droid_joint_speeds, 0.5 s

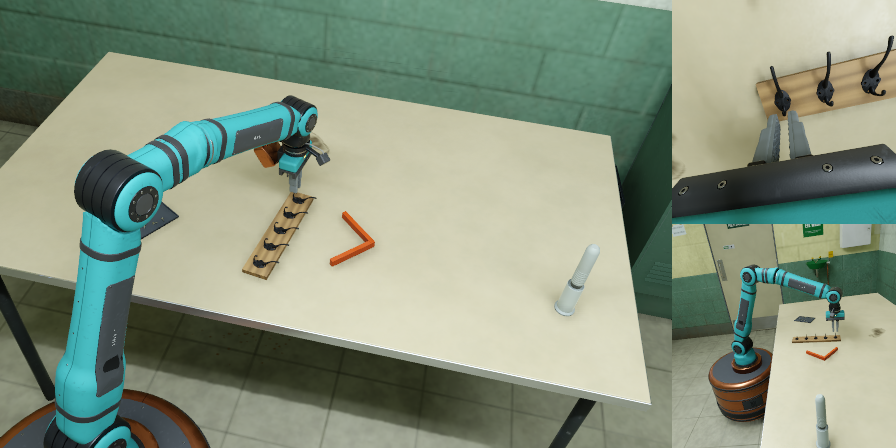R joints -3 17 92 0 70 -103, 813 43 63, 0 0 -100, -96 -28 0, 12. Base. Camera -185 -755 1199, 59 39 -71, 59 -80 5

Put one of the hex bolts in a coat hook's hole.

[-0.01, -0.03, 0.01, 0.00, 0.02, 0.01, 0.89, 0.000, 0.000, 0.000]
